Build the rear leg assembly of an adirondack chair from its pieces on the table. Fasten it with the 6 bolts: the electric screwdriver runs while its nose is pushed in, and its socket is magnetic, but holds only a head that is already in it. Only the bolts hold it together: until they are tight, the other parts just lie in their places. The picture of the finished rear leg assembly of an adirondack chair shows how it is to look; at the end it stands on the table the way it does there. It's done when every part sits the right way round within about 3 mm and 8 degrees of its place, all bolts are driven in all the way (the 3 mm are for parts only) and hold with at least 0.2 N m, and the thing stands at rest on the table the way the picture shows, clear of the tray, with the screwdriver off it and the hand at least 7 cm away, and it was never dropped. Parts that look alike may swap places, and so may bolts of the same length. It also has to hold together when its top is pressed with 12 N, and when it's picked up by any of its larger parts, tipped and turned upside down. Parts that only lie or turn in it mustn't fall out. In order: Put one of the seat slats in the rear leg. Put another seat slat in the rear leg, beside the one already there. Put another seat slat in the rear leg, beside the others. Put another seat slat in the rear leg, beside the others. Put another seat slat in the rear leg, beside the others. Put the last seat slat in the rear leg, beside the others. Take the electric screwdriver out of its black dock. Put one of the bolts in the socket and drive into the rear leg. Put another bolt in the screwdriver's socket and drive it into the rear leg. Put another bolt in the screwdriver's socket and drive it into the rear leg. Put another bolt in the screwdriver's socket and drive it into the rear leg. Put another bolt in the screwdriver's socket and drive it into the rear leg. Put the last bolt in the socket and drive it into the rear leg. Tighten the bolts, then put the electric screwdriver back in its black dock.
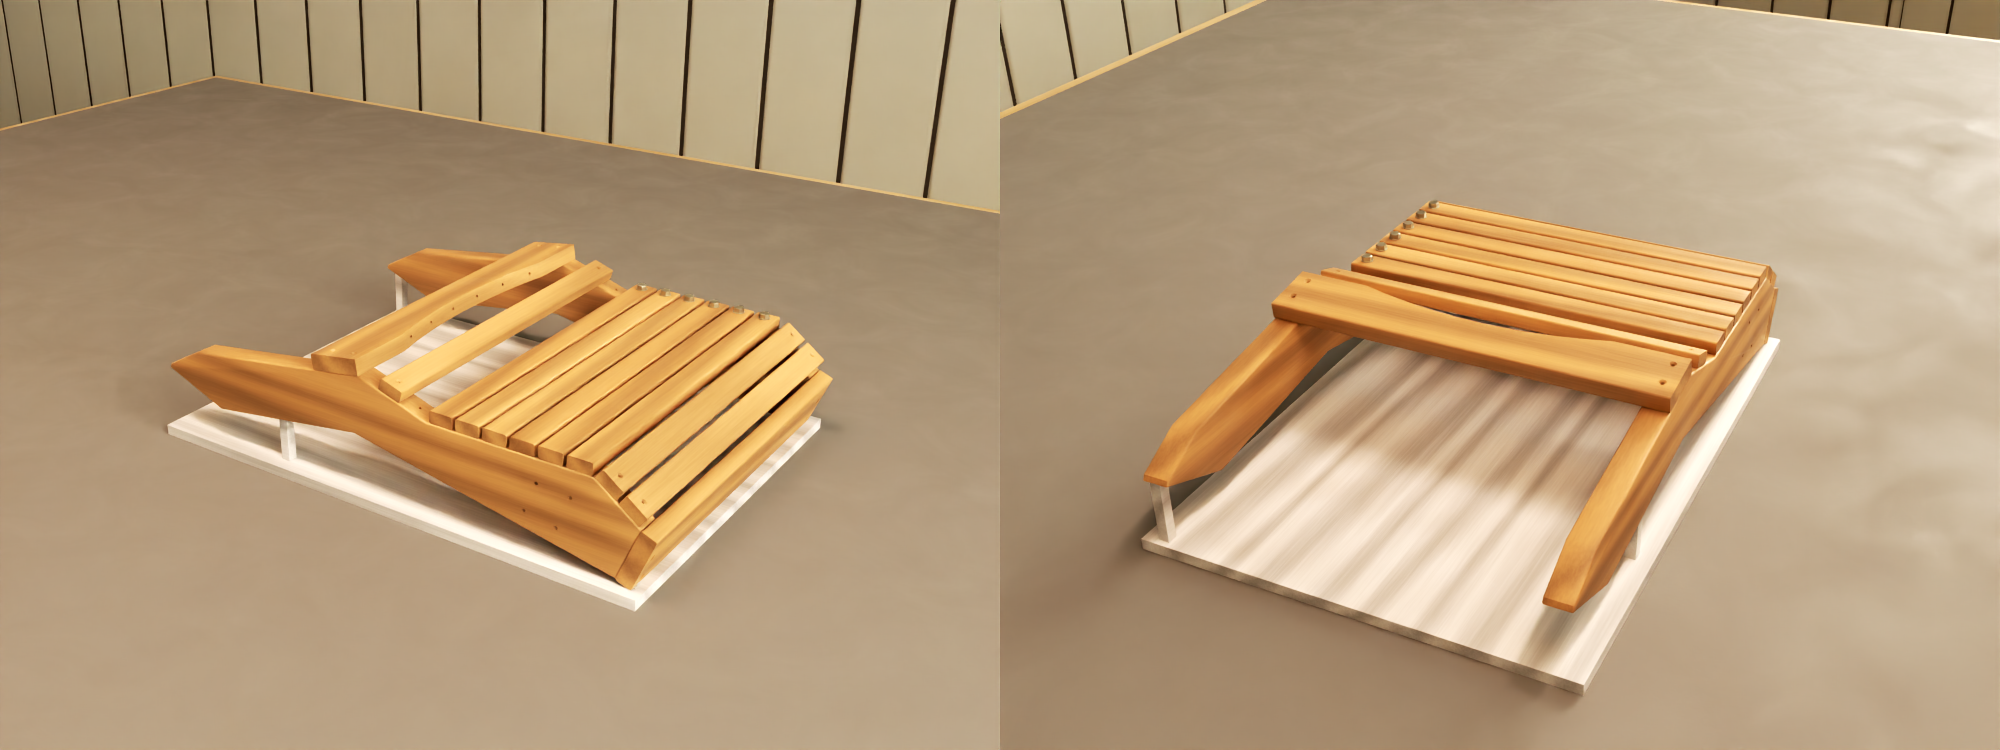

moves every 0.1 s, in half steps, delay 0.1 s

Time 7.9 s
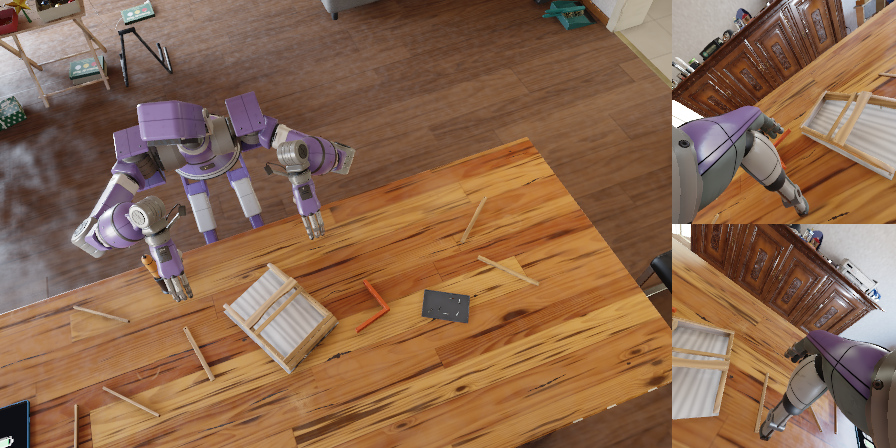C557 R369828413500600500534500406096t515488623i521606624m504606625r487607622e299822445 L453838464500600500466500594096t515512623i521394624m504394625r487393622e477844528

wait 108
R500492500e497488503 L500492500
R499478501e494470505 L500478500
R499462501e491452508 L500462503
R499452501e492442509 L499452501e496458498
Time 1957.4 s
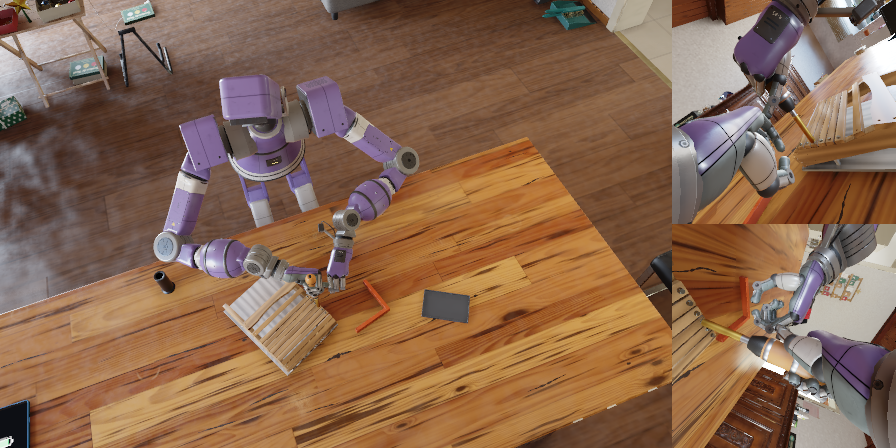C557 R463857405546537419586505551000t564597578i521532575m505528562r489527552e350846449 L471882427492589456515545588002t518466606i518440608m507457574r490460566e528852527

hold
hold
hold
hold
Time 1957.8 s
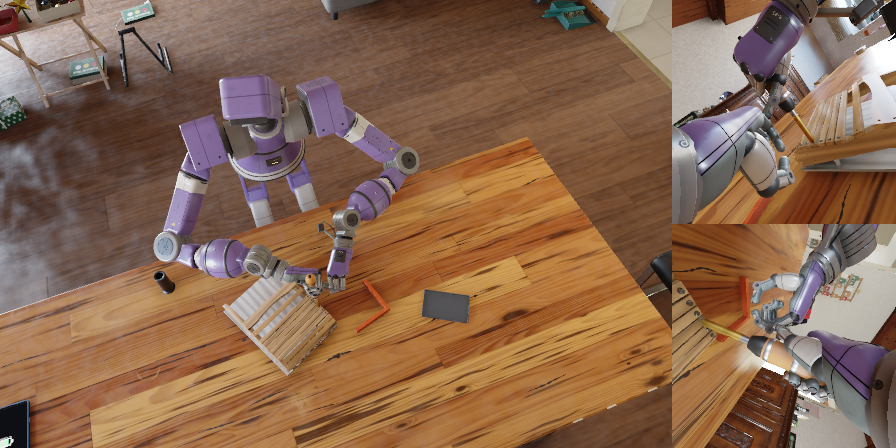C557 R463857405546537419586505551000t564597578i521532575m505528562r489527552e350846449 L471882427492589456515545588002t518466606i518440608m507457574r490460566e528852527

hold
hold
hold
hold
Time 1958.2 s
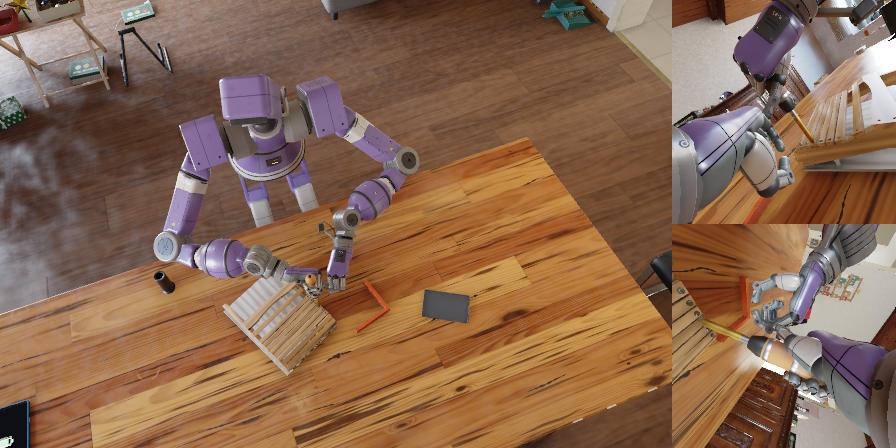C557 R463857405546537419586505551000t564597578i521532575m505528562r489527552e350846449 L471882427492589456515545588002t518466606i518440608m507457574r490460566e528852527

hold
hold
hold
Li499499501
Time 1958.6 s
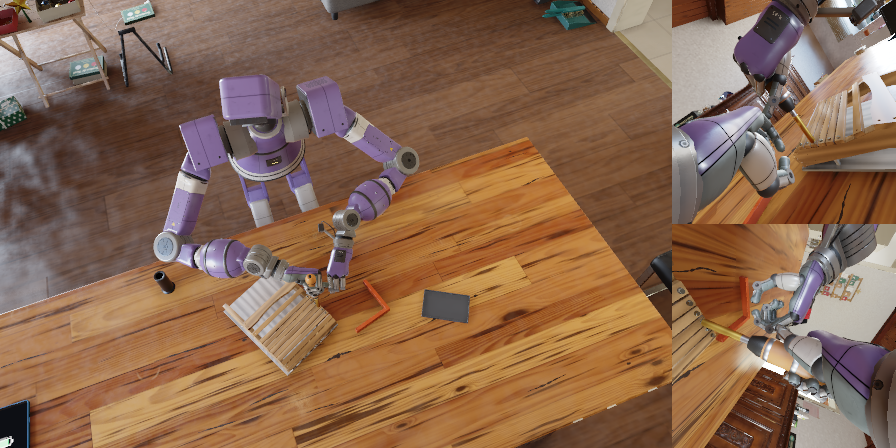C557 R463857405546537419586505551000t564597578i521532575m505528562r489527552e350846449 L471882427492589456515545588002t518466606i518440608m507457574r490460566e528852527

hold
hold
hold
hold
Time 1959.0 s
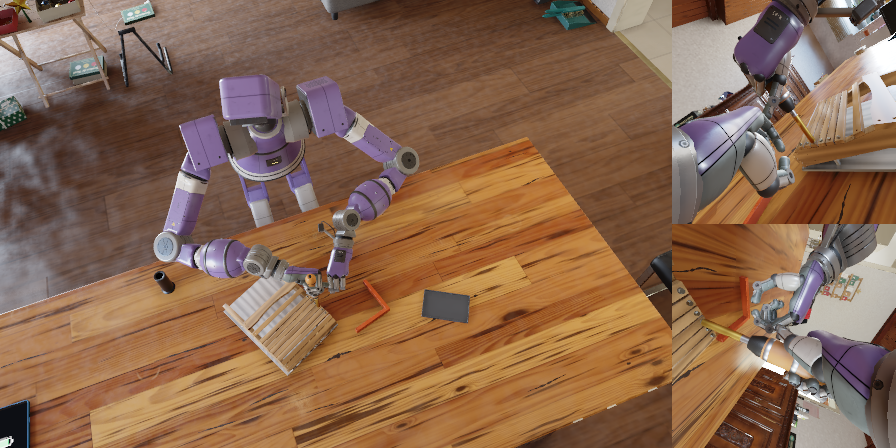C557 R463857405546537419586505551000t564597578i521532575m505528562r489527552e350846449 L471882427492589456515545588002t518466606i518440608m507457574r490460566e528852527

hold
hold
Li500498499
hold
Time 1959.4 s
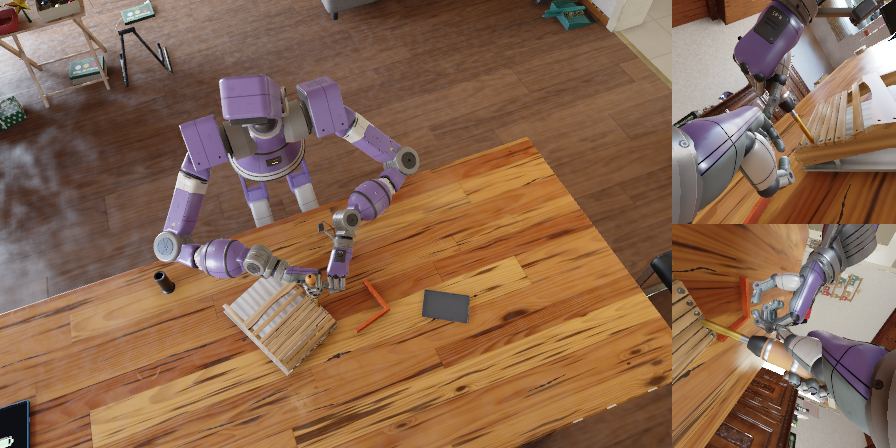C557 R463857405546537419586505551000t564597578i521532575m505528562r489527552e350846449 L471882427492589456515545588002t518466606i518441608m507457574r490460566e528852527

hold
hold
Li499498501
hold
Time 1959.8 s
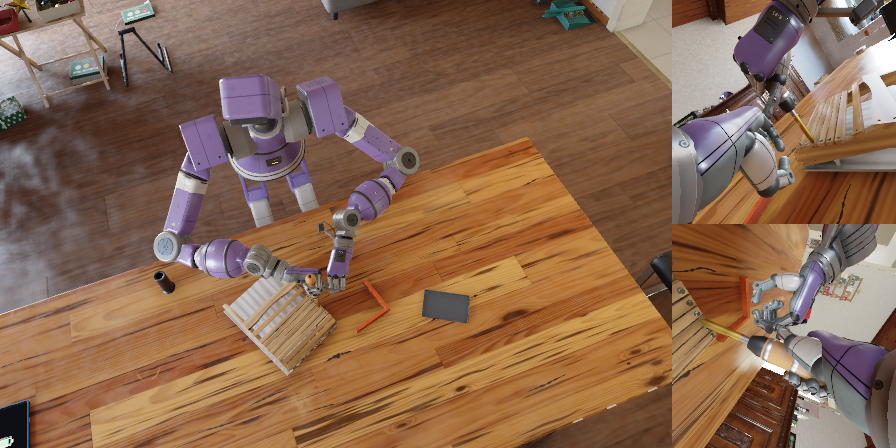C557 R463857405546537419586505551000t564597578i521532575m505528562r489527552e350846449 L471882427492589456515545588002t518466606i518440607m507457574r490460566e528852527

hold
hold
hold
hold
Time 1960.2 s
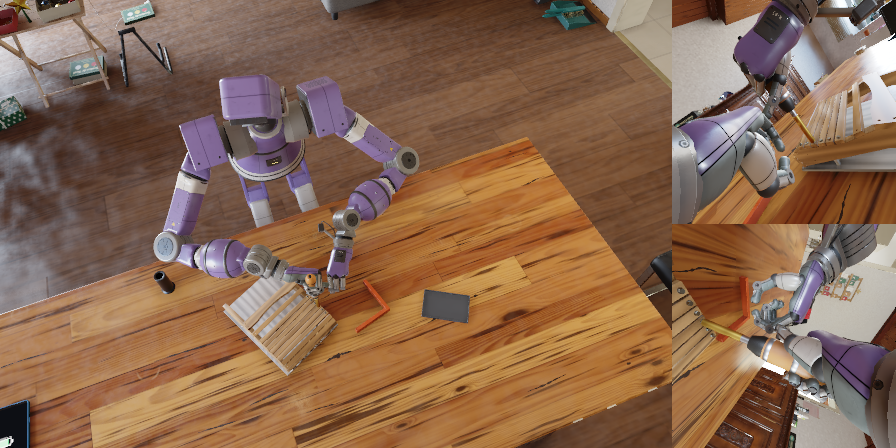C557 R463857405546537419586505551000t564597578i521532575m505528562r489527552e350846449 L471882427492589456515545588002t518466606i518440608m507457574r490460566e528852527

hold
hold
hold
hold
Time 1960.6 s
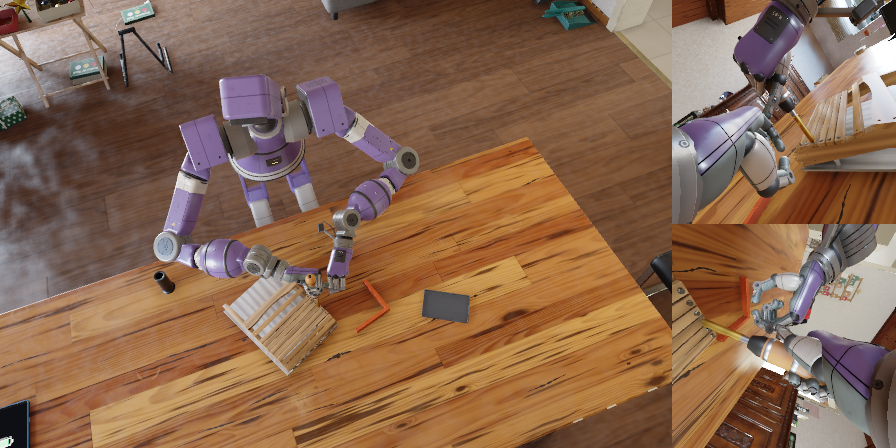C557 R463857405546537419586505551000t564597578i521532575m505528562r489527552e350846449 L471882427492589456515545588002t518466606i518440608m507457574r490460566e528852527

hold
hold
hold
hold
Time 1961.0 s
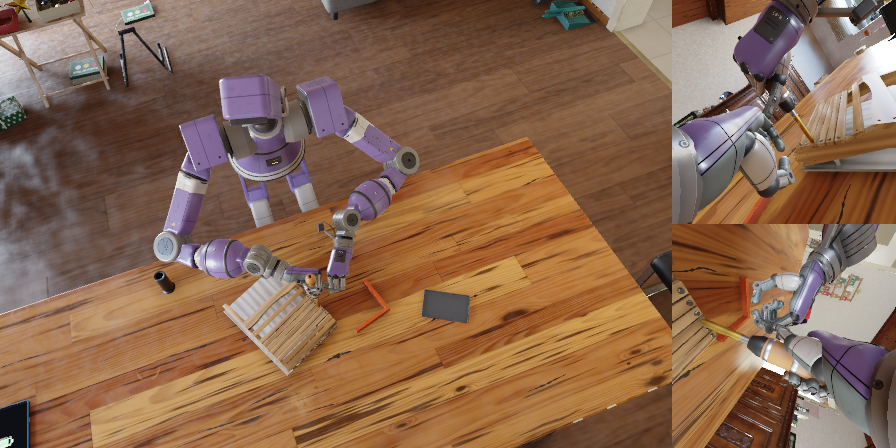C557 R463857405546537419586505551000t564597578i521532575m505528562r489527552e350846449 L471882427492589456515545588002t518466606i518440608m507457574r490460566e528852527

Li500499501
hold
hold
hold
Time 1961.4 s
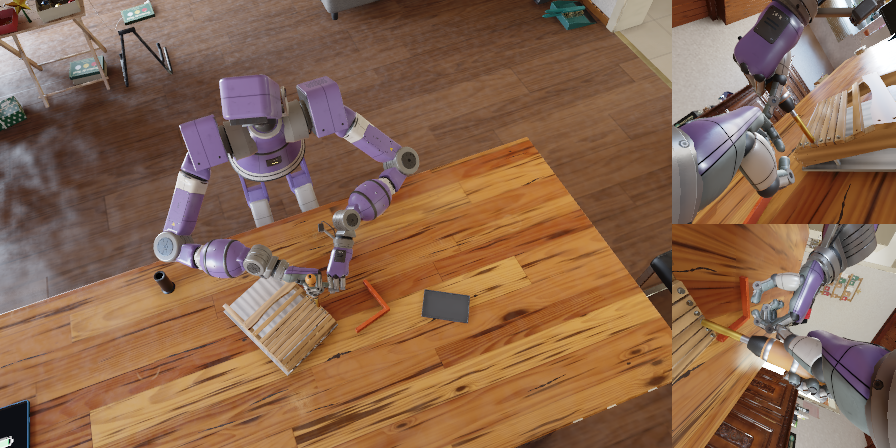C557 R463857405546537419586505551000t564597578i521532575m505528562r489527552e350846449 L471882427492589456515545588002t518466606i518440608m507457574r490460566e528852527

hold
Li500499500
hold
hold
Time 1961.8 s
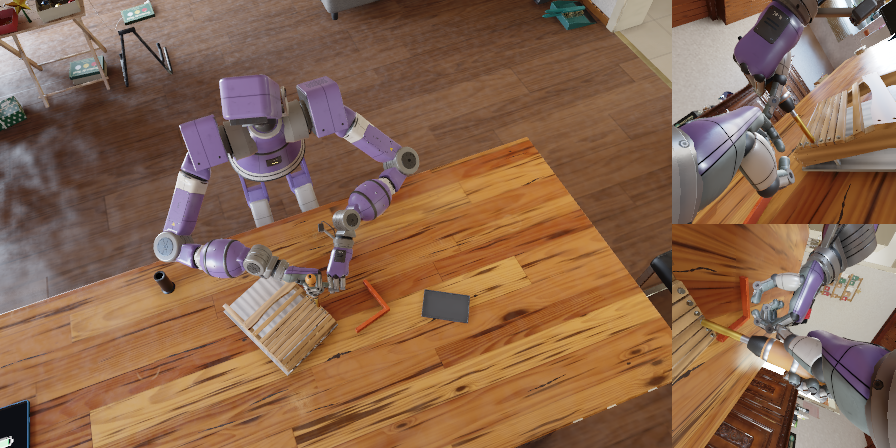C557 R463857405546537419586505551000t564597578i521532575m505528562r489527552e350846449 L471882427492589456515545588002t518466606i518440608m507457574r490460566e528852527

hold
Li500499499
hold
hold
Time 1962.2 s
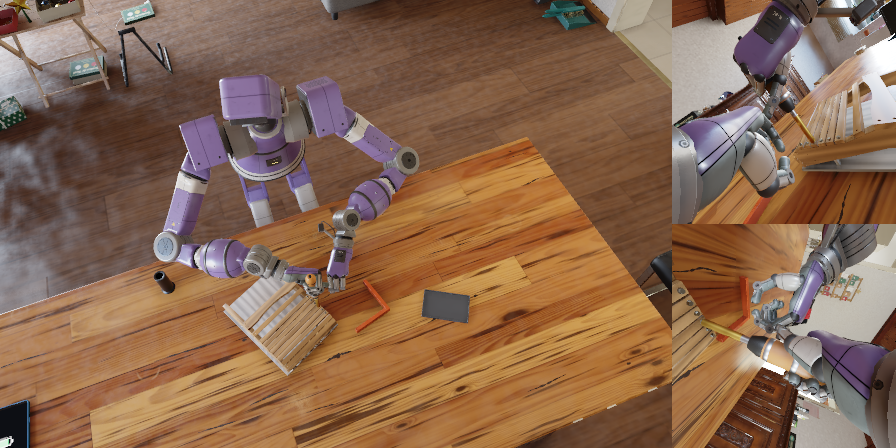C557 R463857405546537419586505551000t564597578i521532575m505528562r489527552e350846449 L471882427492589456515545588002t518466606i518441607m507457574r490460566e528852527

hold
Li499498501
hold
Li499497501
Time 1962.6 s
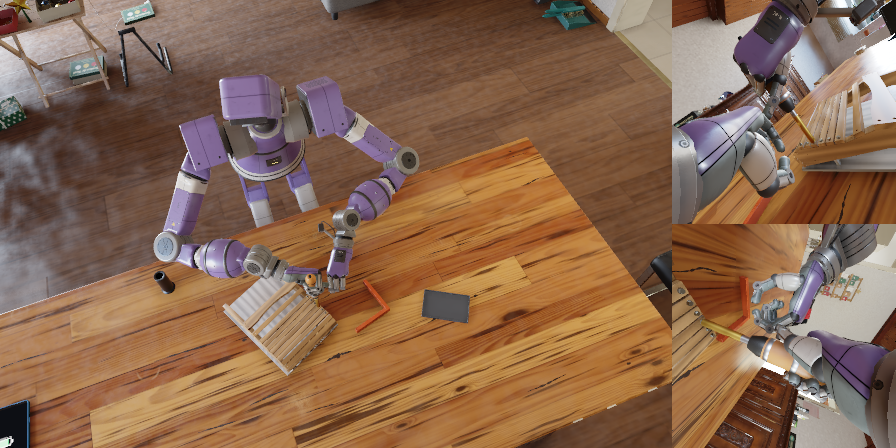C557 R463857405546537419586505551000t564597578i521532575m505528562r489527552e350846449 L471882427492589456515545588002t518466606i518441607m507457574r490460566e528852527

hold
hold
hold
hold
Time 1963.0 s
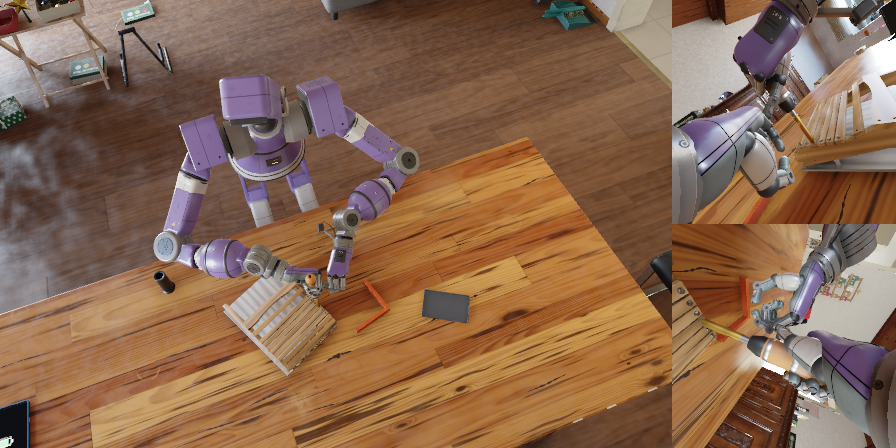C557 R463857405546537419586505551000t564597578i521532575m505528562r489527552e350846449 L471882427492589456515545588002t518465606i518440608m507457574r490460566e528852527

hold
R501506501
hold
hold
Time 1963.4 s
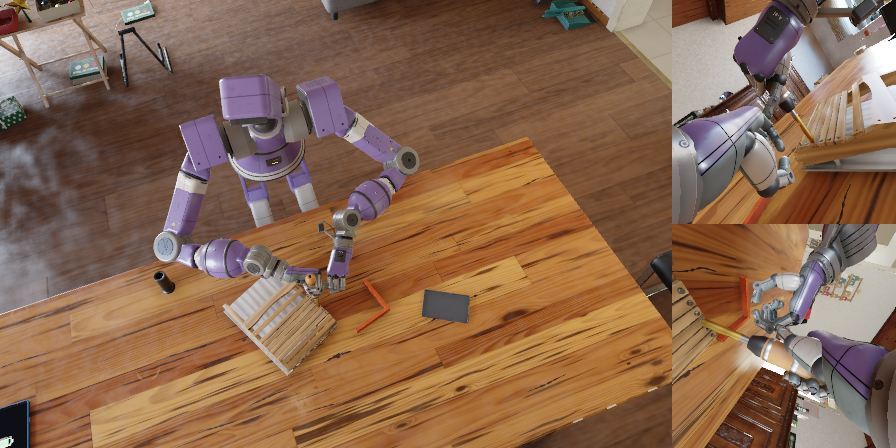C557 R463857405546537419586505551000t564597578i521532575m505528562r489527552e350846449 L471882427492589456515545588002t518465606i518440608m507457574r490460566e528852527

hold
hold
hold
Li500499501
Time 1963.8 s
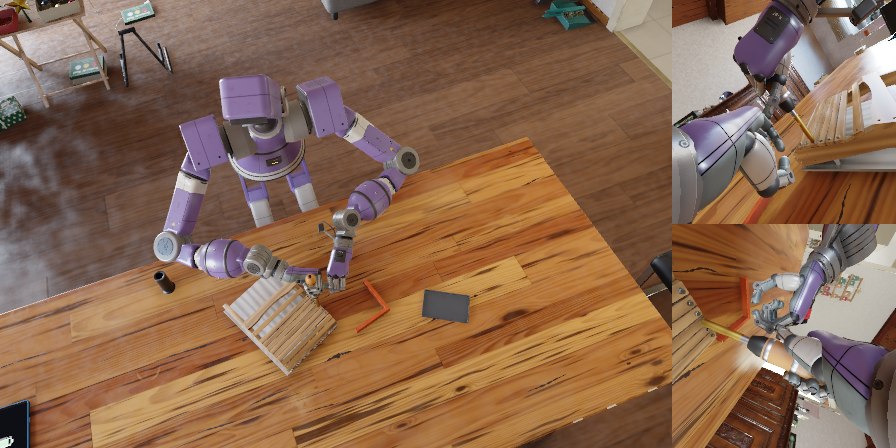C557 R463857405546537419586505552000t564597578i521532575m505528562r489527552e350846449 L471882427492589456515545588002t518465606i518440608m507457574r490460566e528852527

hold
hold
hold
R500506503
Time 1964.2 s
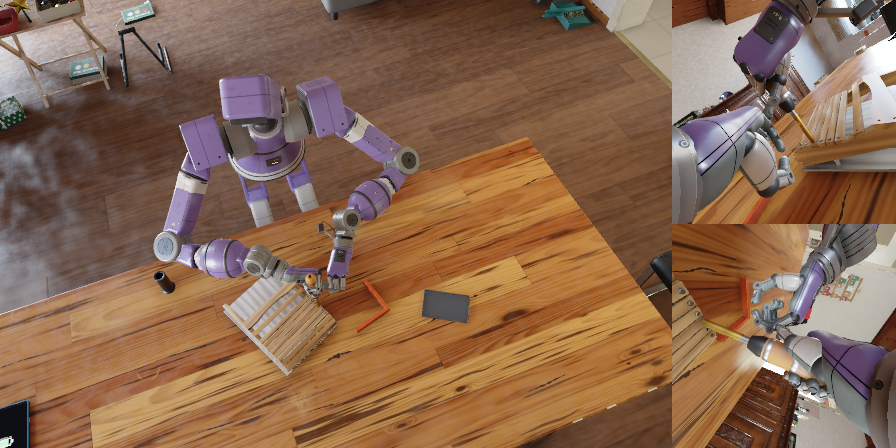C557 R463857405546537419586505551000t564597578i521532575m505528562r489527552e350846449 L471882427492589456515545588002t518466606i518440608m507457574r490460566e528852527

hold
hold
R501504501
hold
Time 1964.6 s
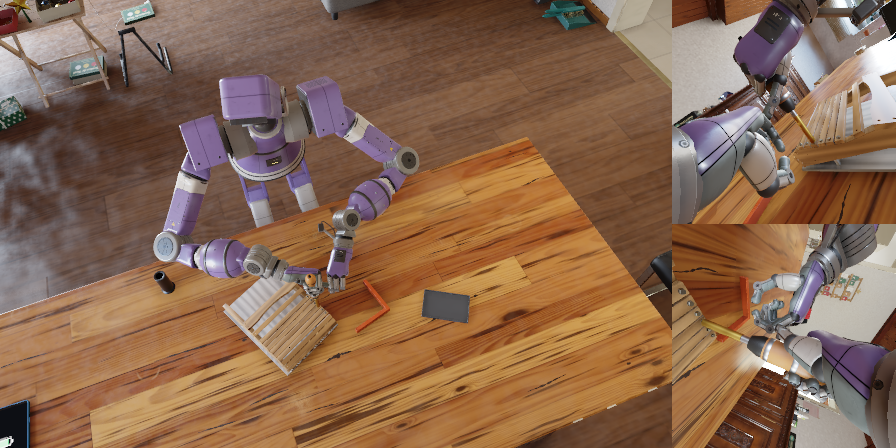C557 R463857405546537419586505551000t564597578i521532575m505528562r489527552e350846449 L471882427492589456515545588002t518466606i518440608m507457574r490460566e528852527

R501506501 Li500499499
hold
hold
hold
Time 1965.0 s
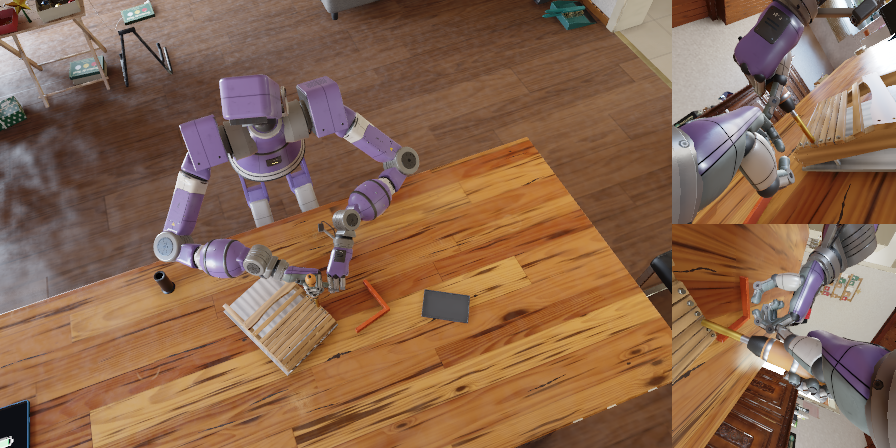C557 R463857405546537419586505551000t564597578i521532575m505528562r489527552e350846449 L471882427492589456515545588002t518466606i518441607m507457574r490460566e528852527

Li499498501
Re497492497
hold
hold
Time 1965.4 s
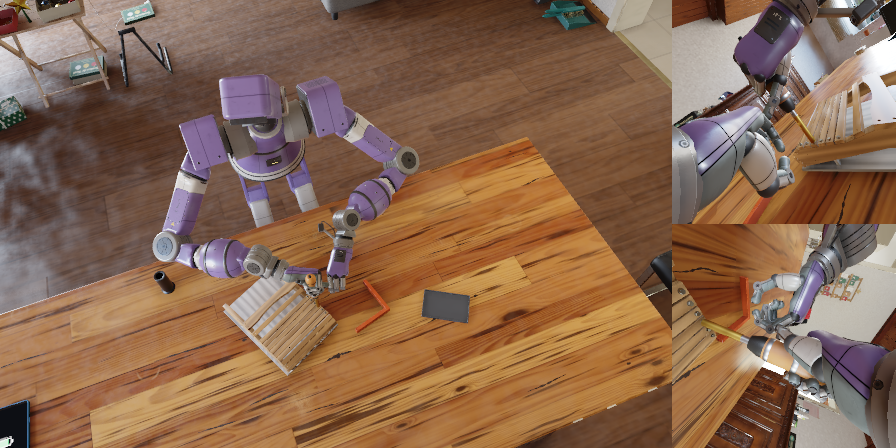C557 R463857405546537419586505551000t564597578i521532575m505528562r489527552e350845449 L471882427492589456515545588002t518466606i518441608m507457574r490460566e528852527

Li499498500
hold
hold
Li499498501
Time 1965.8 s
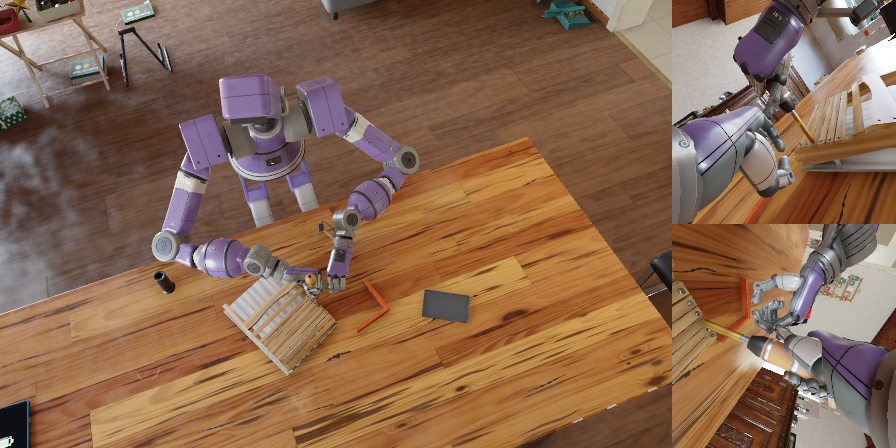C557 R463857405546537419586505551000t564597578i521532575m505528562r489527552e350844448 L471882427492589456515545588002t518465606i518440608m507457574r490460566e528852527

hold
hold
hold
hold
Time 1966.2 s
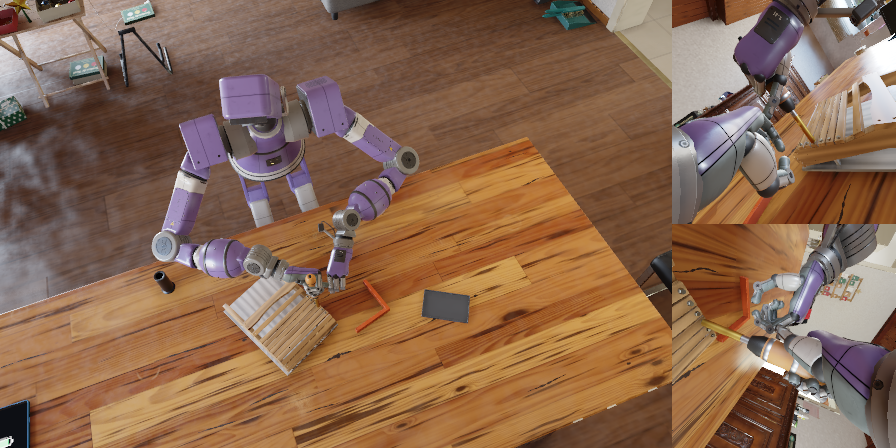C557 R463857405546537419586505552000t564597578i521532575m505528562r489527552e350844448 L471882427492589456515545588002t518465606i518440608m507457574r490460566e528852527

hold
hold
hold
Li500499500
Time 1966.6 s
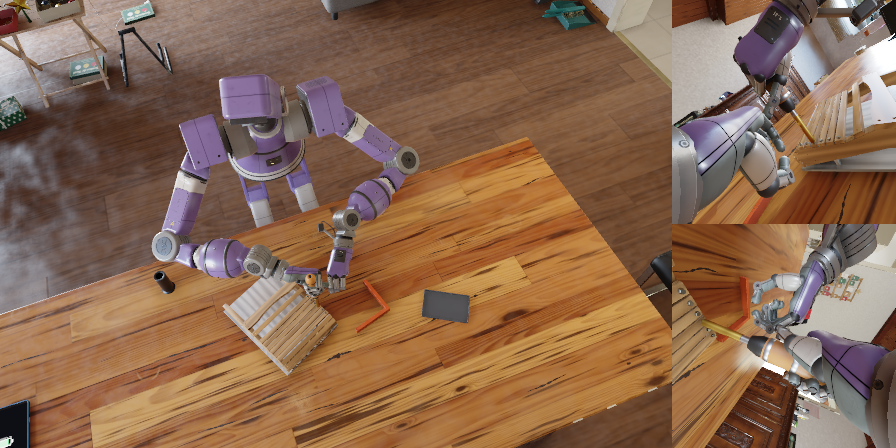C557 R463857405546537419586505551000t564597578i521532575m505528562r489527552e350844448 L471882427492589456515545588002t518465606i518440608m507457574r490460566e528852527

hold
hold
hold
hold
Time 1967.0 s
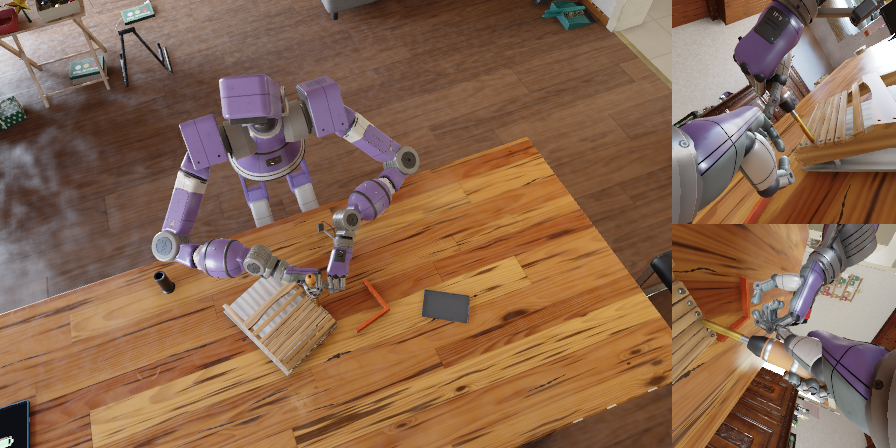C557 R463857405546537419586505551000t564597578i521532575m505528562r489527552e350844448 L471882427492589456515545588002t518466606i518440608m507457574r490460566e528852527

hold
Li500498499
hold
hold
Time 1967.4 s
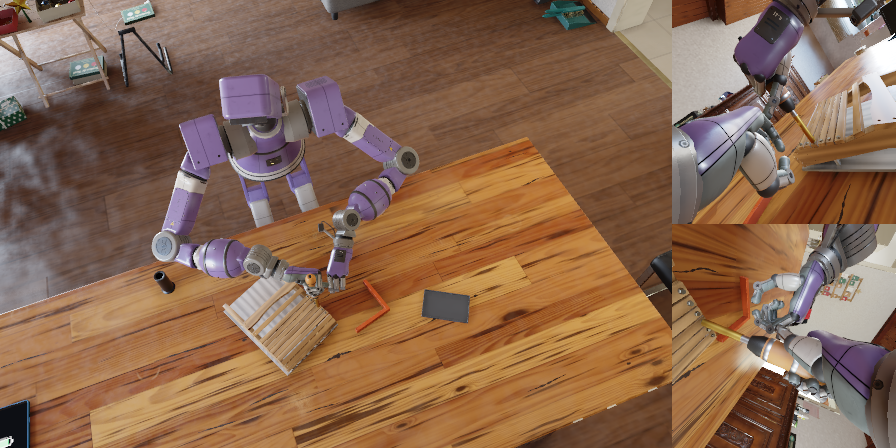C557 R463857405546537419586505551000t564597578i521532575m505528562r489527552e350844448 L471882427492589456515545588002t518466606i518440607m507457574r490460566e528852527

hold
Li499498501
hold
hold
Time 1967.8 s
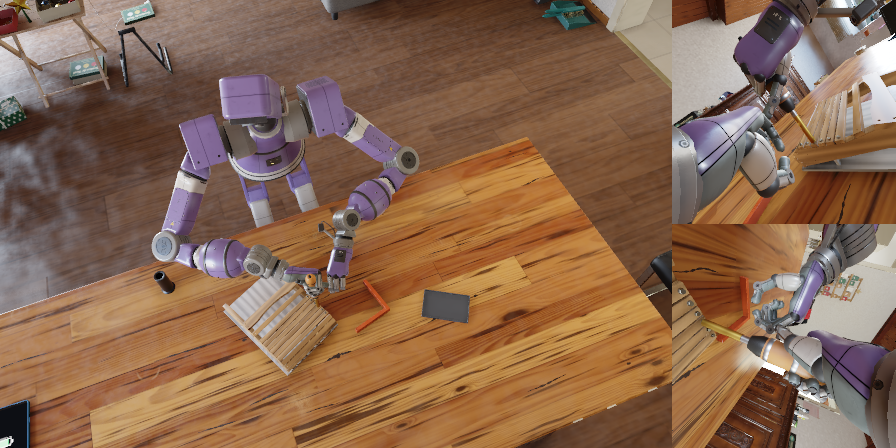C557 R463857405546537419586505552000t564597578i521532575m505528562r489527552e350844448 L471882427492589456515545588002t518466606i518440607m507457574r490460566e528852527

Li500499501
hold
hold
hold
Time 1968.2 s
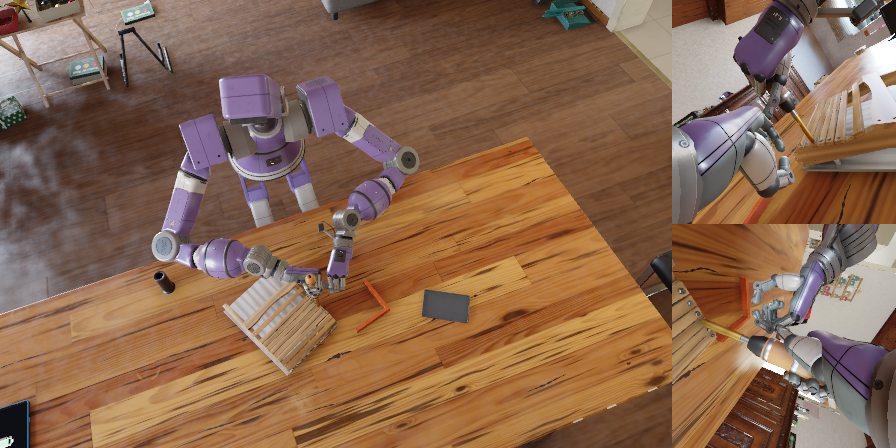C557 R463857405546537419586505551000t564597578i521532575m505528562r489527552e350844448 L471882427492589456515545588002t518466606i518440608m507457574r490460566e528852527

hold
hold
hold
Li499498501
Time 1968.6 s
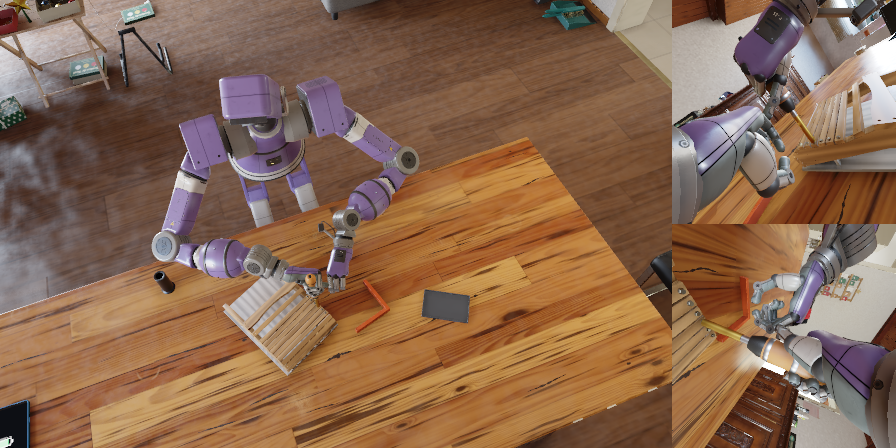C557 R463857405546537419586505552000t564597578i521532575m505528562r489527552e350844448 L471882427492589456515545588002t518466606i518440608m507457574r490460566e528852527

hold
hold
hold
hold
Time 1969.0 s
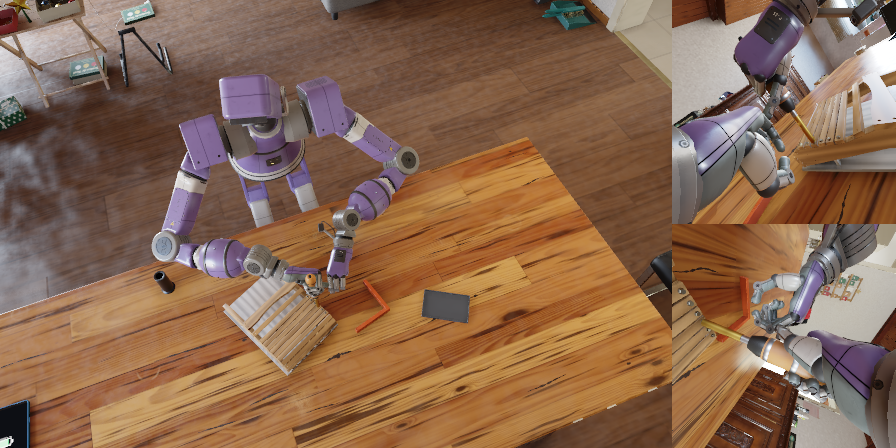C557 R463857405546537419586505551000t564597578i521532575m505528562r489527552e350844448 L471882427492589456515545588002t518466606i518440609m507457574r490460566e528852527

Li500499500
hold
hold
hold
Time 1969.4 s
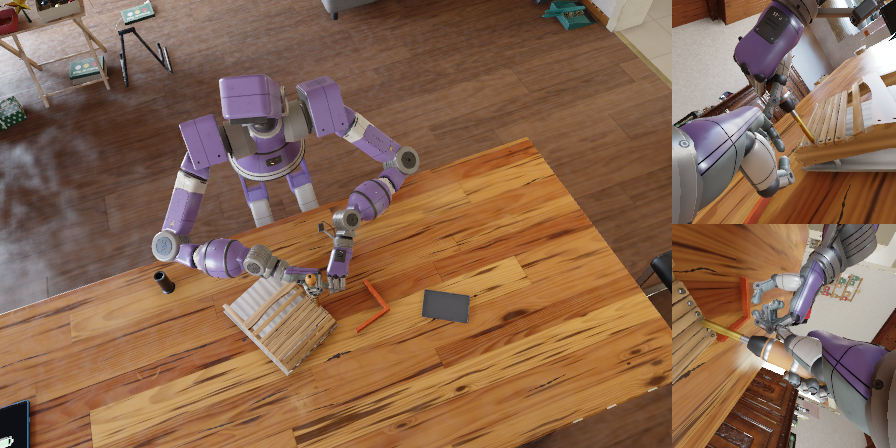C557 R463857405546537419586505551000t564597578i521532575m505528562r489527552e350844448 L471882427492589456515545588002t518466606i518440608m507457574r490460566e528852527

Li500499499
hold
hold
hold
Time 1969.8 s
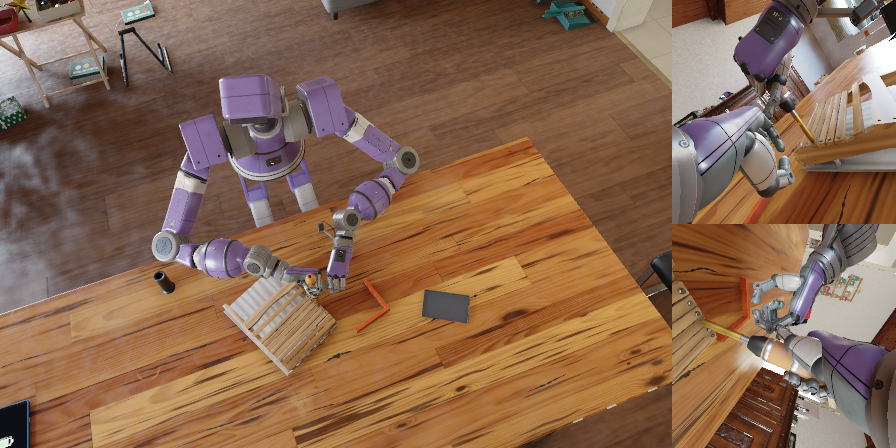C557 R463857405546537419586505551000t564597578i521532575m505528562r489527552e350844448 L471882427492589456515545588002t518466606i518441607m507457574r490460566e528852527

hold
hold
Li499498501
hold
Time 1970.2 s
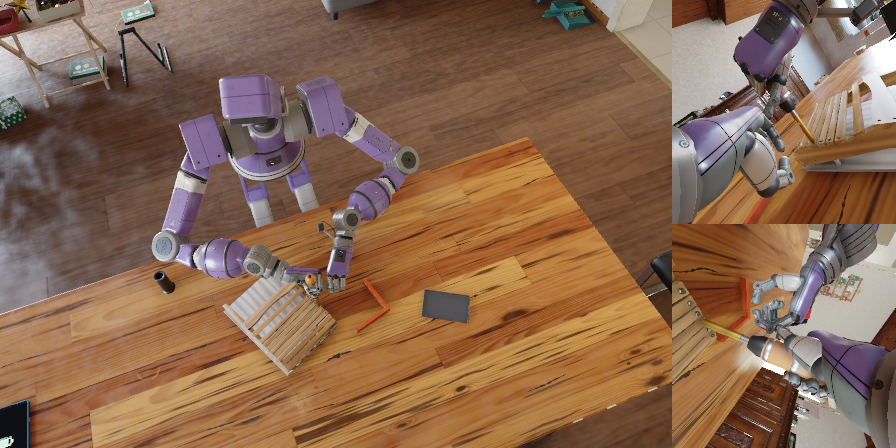C557 R463857405546537419586505551000t564597578i521532575m505528562r489527552e350844448 L471882427492589456515545588002t518466606i518441607m507457574r490460566e528852527

R501510501
R501512501
R501514501499502501500
hold
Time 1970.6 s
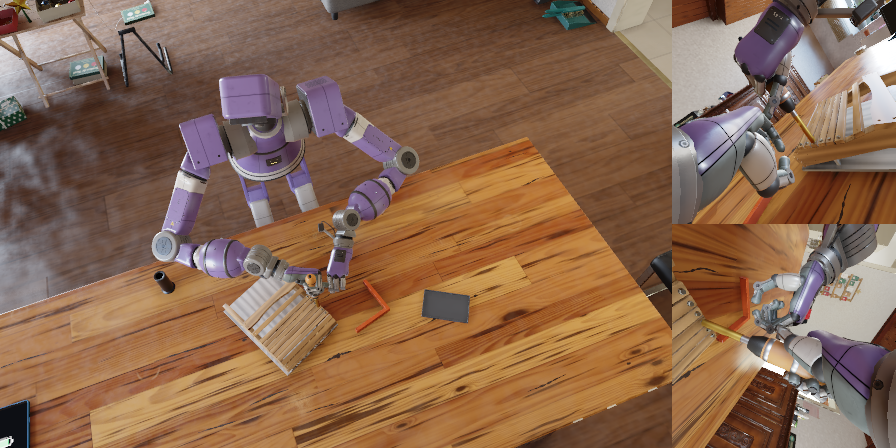C557 R463858405547537419586505552000t564597578i521532575m505528562r489527552e350844448 L471882427492589456515545588002t518466606i518441608m507457574r490460566e528852527

R503512500
R503514500
hold
hold
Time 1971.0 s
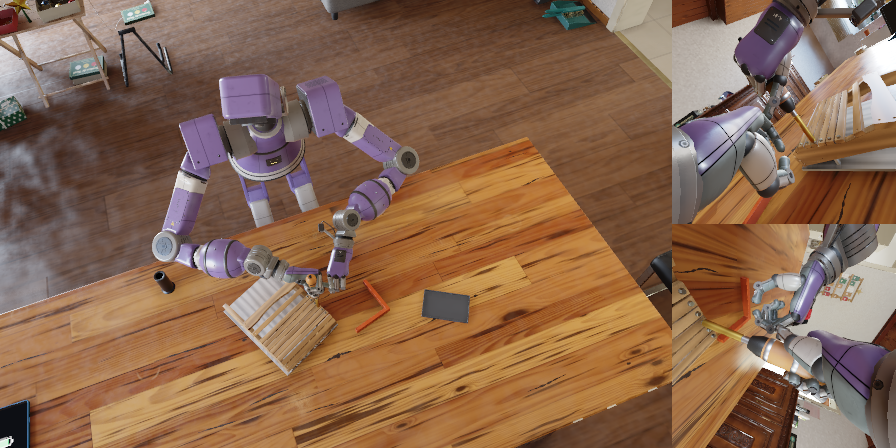C557 R463858405546537420585505552000t564597578i521532575m505528562r489527552e350844448 L471883427492589456515545588002t518466606i518441608m507457574r490460566e528852527

hold
R503514500 Li499498501
hold
hold
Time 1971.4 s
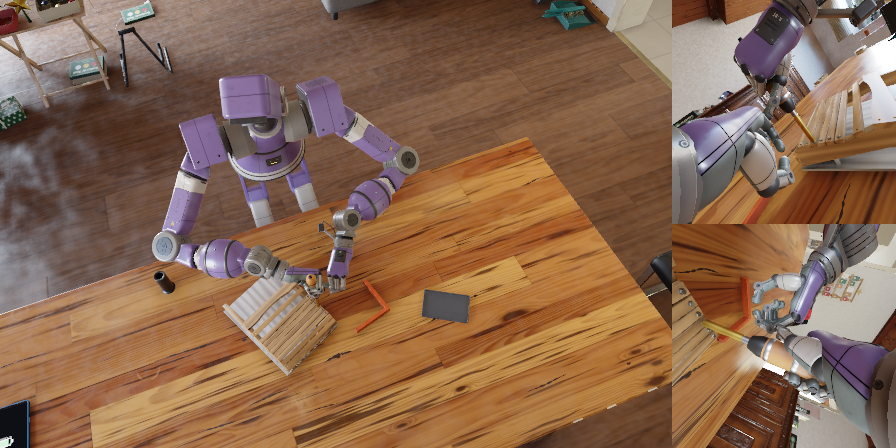C557 R463858405546537420585505552000t564597578i521532575m505528562r489527552e350844448 L471883427492589456515545588002t518466606i518440608m507457574r490460566e528852527

hold
hold
R501514501
hold
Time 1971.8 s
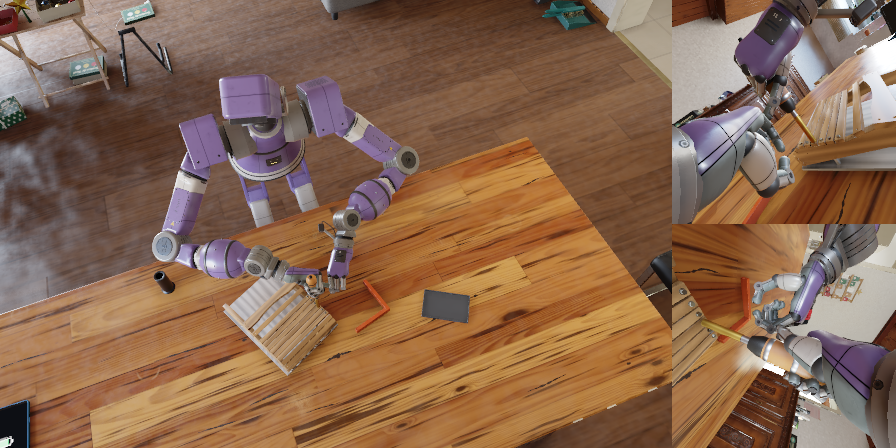C557 R463858405547537420585505552000t564597578i521532575m505528562r489527552e350844448 L471883427492589456515545588002t518466606i518440608m507457574r490460566e528852527

hold
hold
Li500497500
hold
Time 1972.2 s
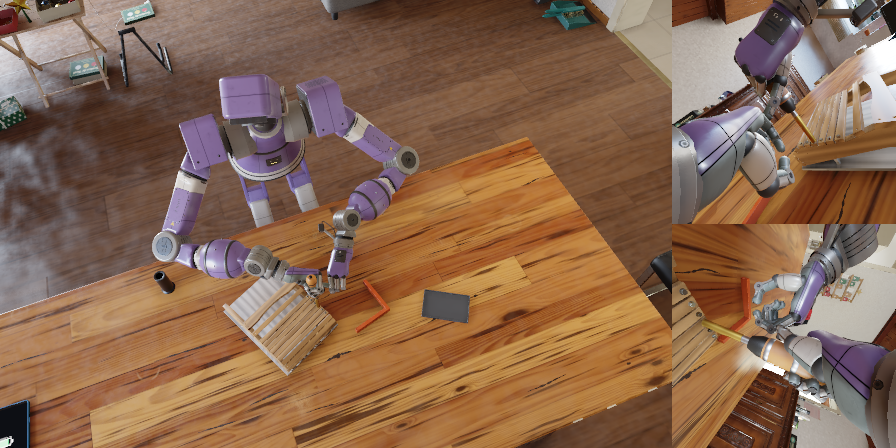C557 R463858405547537420585505552000t563597578i521532575m505528562r489527552e350844448 L471883427492589456515545588002t518466606i518441608m507457574r490460566e528852527

hold
hold
hold
hold
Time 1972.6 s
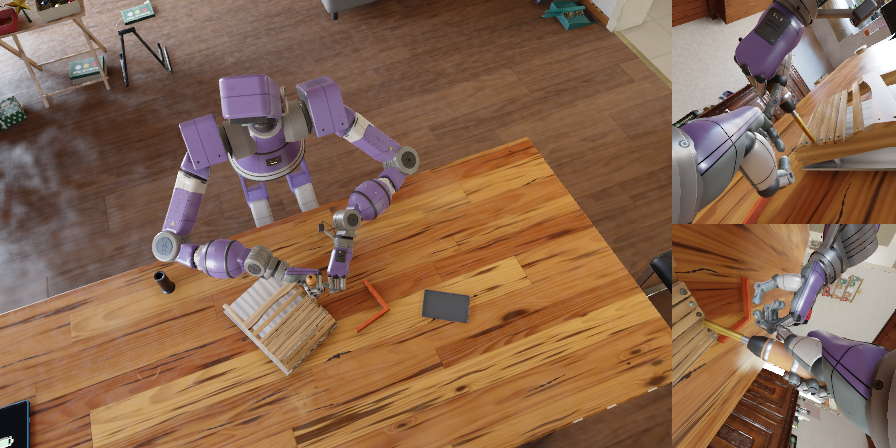C557 R463858405547537420585505552000t563597578i521532575m505528562r489527552e350844448 L471883427492589456515545588002t518466606i518440608m507457574r490460566e528852527

Re500502500
hold
hold
R503514500
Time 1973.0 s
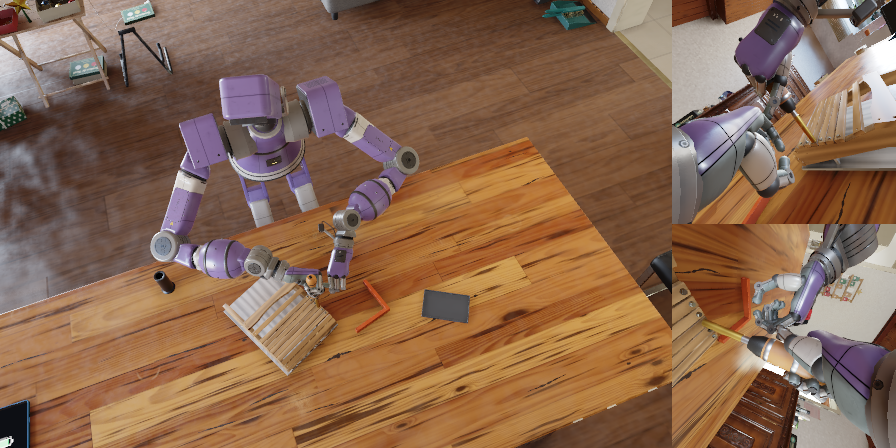C557 R463858405547537420585505552000t563597578i521532575m505528562r489527552e350842447 L471883427492589456515545588002t518466606i518440608m507457574r490460566e528852527

hold
hold
hold
R501514501
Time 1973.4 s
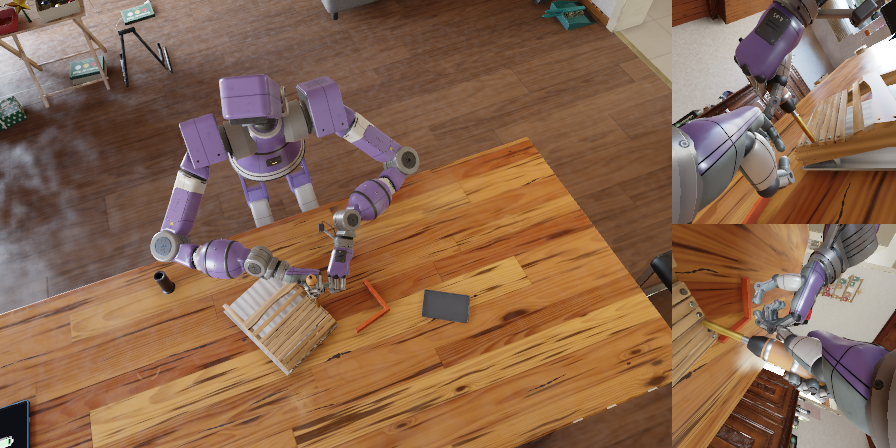C557 R463858405547537420585505552000t563597578i521532575m505528562r489527552e350842447 L471883427492589456515545588002t518466606i518440608m507457574r490460566e528852527

hold
hold
hold
hold
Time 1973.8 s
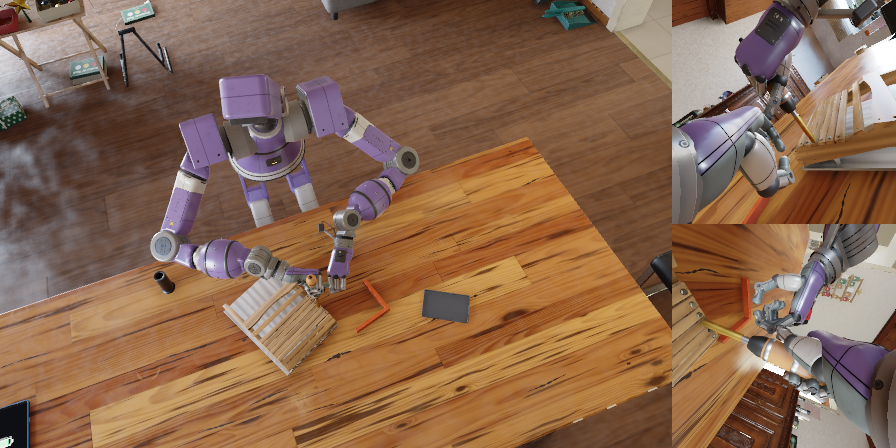C557 R463858405547537420585505552000t563597578i521532575m505528562r489527552e350842447 L471883427492589456515545588002t518466606i518440608m507457574r490460566e528852527

hold
hold
R503516500
hold
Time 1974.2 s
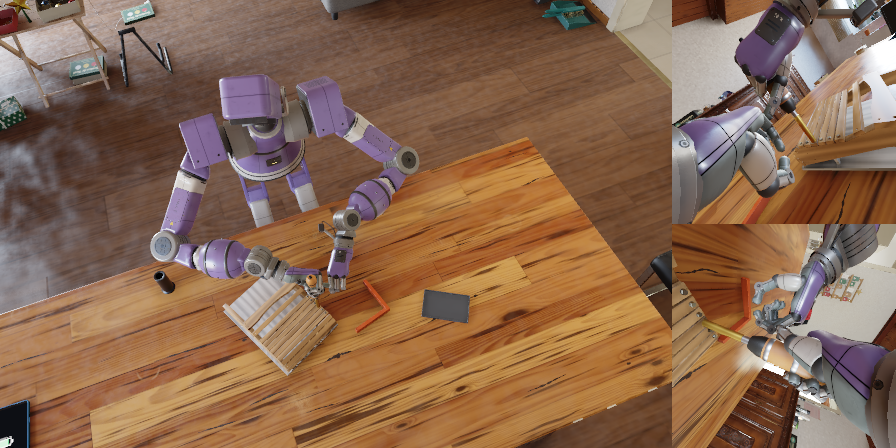C557 R463858405547537420585505552000t563597578i521532575m505528562r489527552e350842447 L471883427492589456515545588002t518466606i518440608m507457574r490460566e528852527

R501514501
hold
hold
hold
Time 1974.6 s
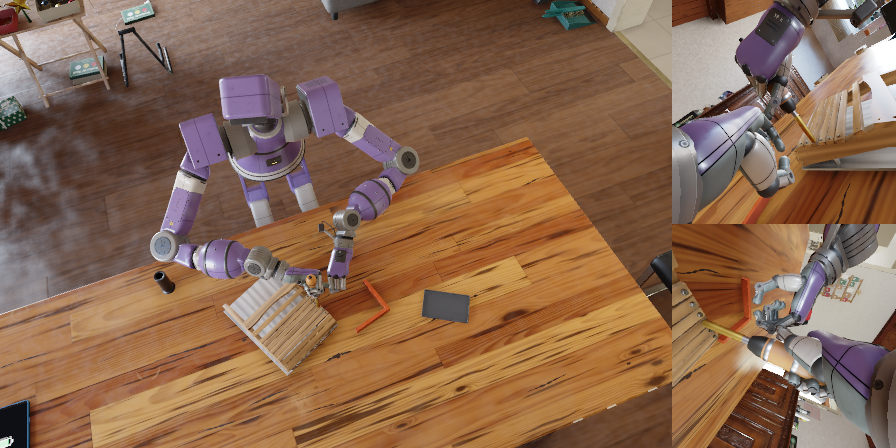C557 R463859405547537420585505552000t563597578i521532575m505528562r489528552e350842447 L471883427492589456515545588002t518466606i518440608m507457574r490460566e528852527

Li500498501
hold
Re502510506
hold
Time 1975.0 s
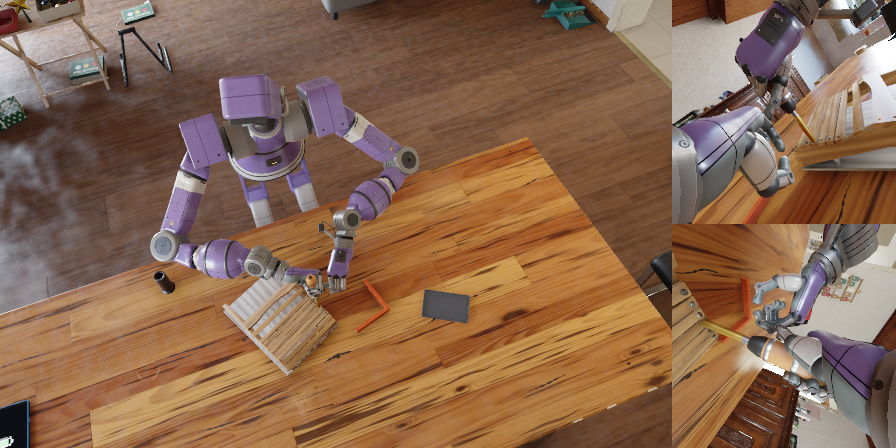C557 R463859405547537420585505552000t563597578i521532575m505528562r489528552e350842447 L471883427492589456515545588002t518466606i518440608m507457574r490460566e528852527

hold
hold
hold
hold
